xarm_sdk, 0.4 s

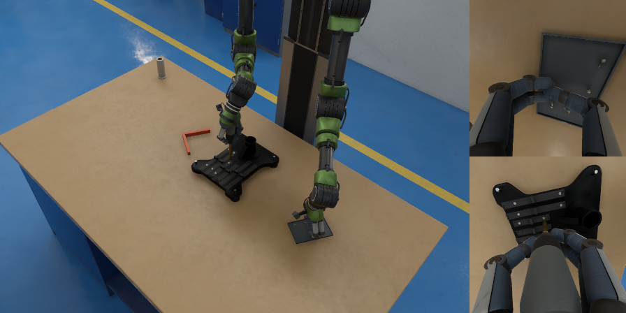R 403 7 183, -7 -3 -100, -99 10 7, 19, tips 0 -23 144, 12 13 146, -12 13 146. L 432 463 15, 13 22 -97, -48 -84 -26, 0, tips 0 3 128, 12 -3 130, -12 -3 130. Base. Camera 1298 857 1330, -52 -48 -71, -69 72 2
right.set_servo_cartesian([402.5, 7.5, 183.4, 176.0, -1.9, -95.4])
right.set_gripper_position(129)
right.move_thumb(0.0, -22.9, 144.3)
right.move_index(11.5, 13.2, 145.8)
right.move_middle(-11.5, 13.3, 146.5)
left.set_servo_cartesian([431.8, 462.7, 15.3, -165.0, -0.3, -29.8])
left.set_gripper_position(0)
left.move_thumb(0.0, 3.1, 127.6)
left.move_index(11.5, -2.7, 129.8)
left.move_middle(-11.5, -2.9, 130.2)
base.move(0.0, 0.0, 0.0)

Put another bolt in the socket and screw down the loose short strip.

right.set_servo_cartesian([402.6, 7.5, 184.5, 176.0, -1.9, -95.4])
right.set_gripper_position(27)
right.move_thumb(0.0, 0.3, 134.3)
right.move_index(11.5, -3.9, 137.8)
right.move_middle(-11.5, -7.5, 136.7)
left.set_servo_cartesian([431.1, 463.1, 21.6, -165.0, -0.3, -29.8])
left.move_thumb(0.0, -0.9, 125.6)
left.move_index(11.5, 0.7, 127.6)
left.move_middle(-11.5, 0.5, 128.0)
